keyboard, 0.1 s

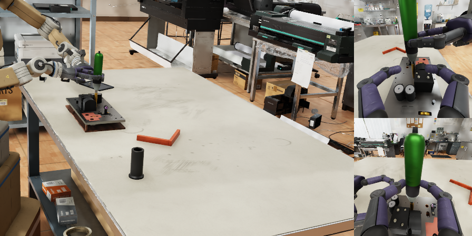R -279 519 1936, 85 19 49, 49 3 -87, 27, tips 0 -22 145, 0 21 146. L -300 561 1983, 48 18 -86, -87 -1 -48, 47, tips 0 32 130, 0 -31 131. Base. Camera 1457, 3 33 94, 100 -8 0

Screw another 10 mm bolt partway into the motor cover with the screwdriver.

R> x15 L> d7 r2 s11 x1
